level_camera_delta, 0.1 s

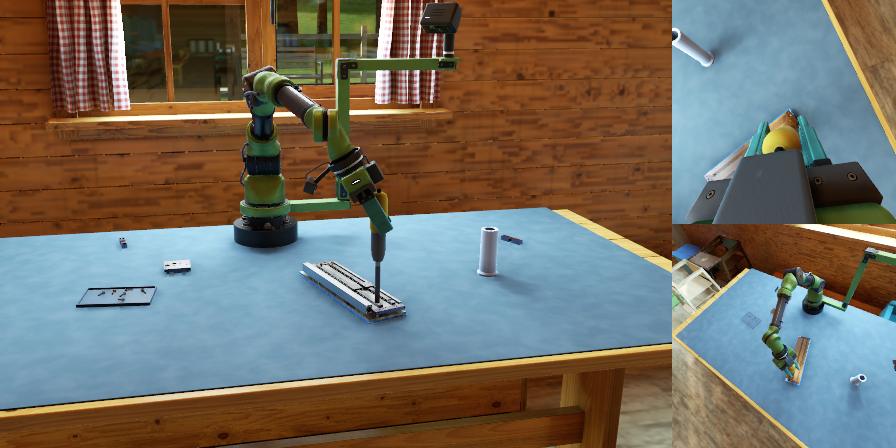R 91 384 1340, 50 86 0, 0 0 -100, 39. Camera 570, 0 28 96, 100 0 0

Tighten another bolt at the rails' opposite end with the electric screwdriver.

R500499500500500500462
